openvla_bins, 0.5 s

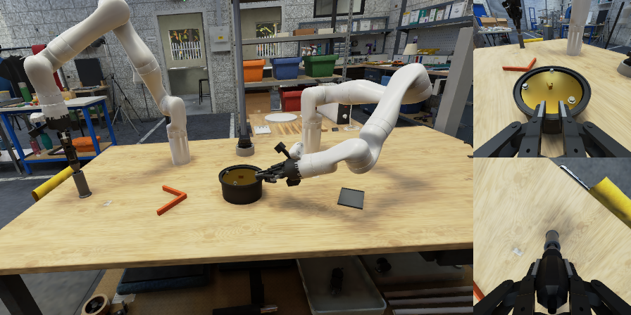R -635 -18 929, 6 92 39, -59 -28 76, 33. L 93 61 856, -79 21 58, 48 -38 79, 20. Camera 501, -7 -92 -40

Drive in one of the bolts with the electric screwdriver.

128 58 95 128 126 126 70 128 128 128 128 128 128 59
